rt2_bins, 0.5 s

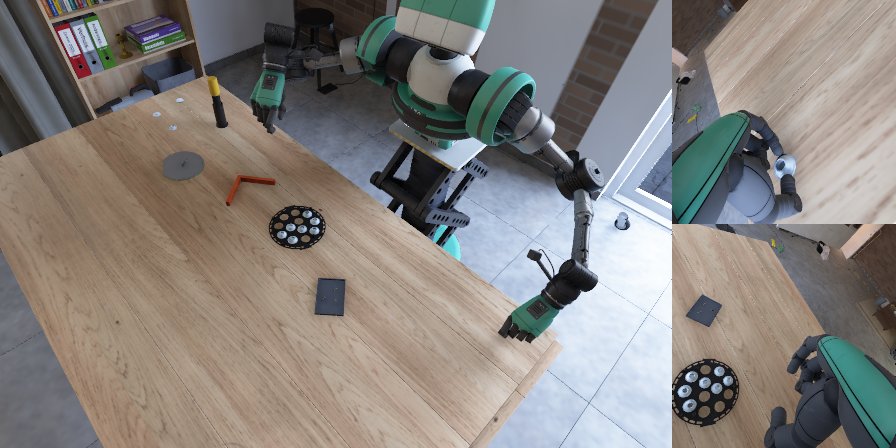R 490 -181 1094, 0 0 -100, 84 53 0, 26, tips 16 18 107, 17 76 108, 6 44 74, -10 40 66, -21 39 60. L 326 548 776, 0 0 -100, -98 21 0, 14, tips 17 -27 107, 17 -67 107, 6 -44 65, -10 -42 57, -22 -41 52. Base. Camera 1018 608 1774, -45 -48 -75, -73 68 1

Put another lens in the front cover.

0 128 128 128 128 128 128 184 128 128 128 128 128 128 128 128 128 128 128 128 128 128 128 163 58 148 129 128 95 255 128 128 128 128 128 128 128 128 128 128 128 128 128 128 128 128 128 128
